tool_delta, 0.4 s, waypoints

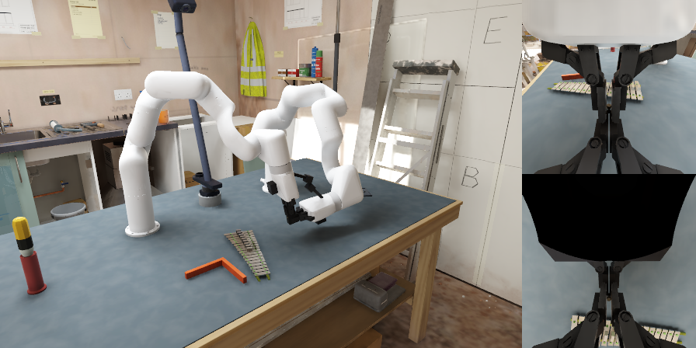R 87 501 1130, 19 98 8, 39 0 -92, 6. L 104 540 1137, -90 19 -38, -39 0 92, 2. Camera 613, -1 31 95, 100 2 0

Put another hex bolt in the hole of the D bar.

R500500500500500500494 L500500500500500500511
